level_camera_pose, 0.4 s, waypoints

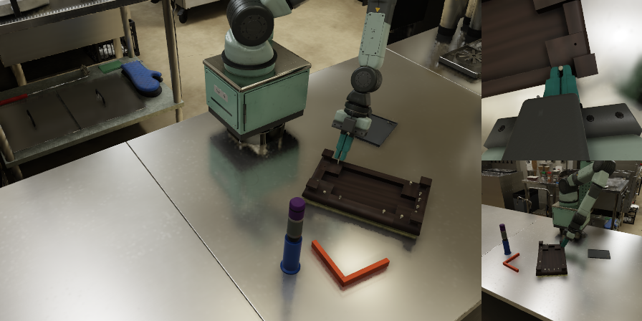R 287 827 989, -25 89 -37, -87 -4 49, 6. Camera 882, 0 65 76, 100 0 0
R572707497475589463413496549006

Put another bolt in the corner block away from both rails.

R572707497475589463413496549000
